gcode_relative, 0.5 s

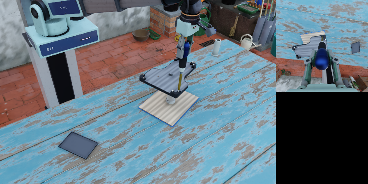R 772 286 396, -3 0 -100, 19 -98 0, 34. Base. Camera 1347 -303 878, -64 42 -65, 55 83 0

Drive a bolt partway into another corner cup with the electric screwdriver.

G91 G1 X0.5 Y0.1 Z-3.2 A0.0 B0.0 C0.0 S0.1
